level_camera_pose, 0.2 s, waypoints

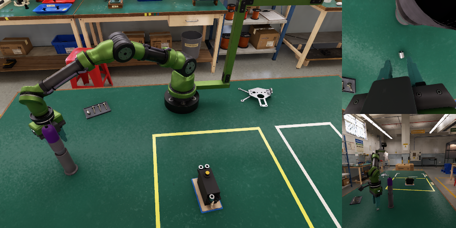R -425 625 512, 0 100 0, -57 0 -82, 36. Camera 683, 0 68 73, 100 0 0
R394656378500600500443500418036

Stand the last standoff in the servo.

R393659377499600501442500418031
